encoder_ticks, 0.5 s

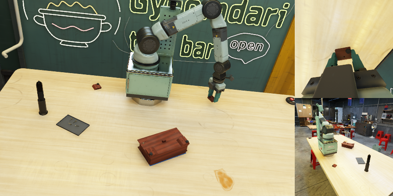R joints -102 53 -18 114 44 20 108, 19 397 817, 0 0 -100, -86 -51 1, 45. Camera 1511 -35 1917, -79 2 -61, -4 99 9
890,2646,1846,3343,2554,2280,3273,45

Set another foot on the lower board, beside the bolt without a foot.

1103,2554,1914,3502,2541,2182,3089,35
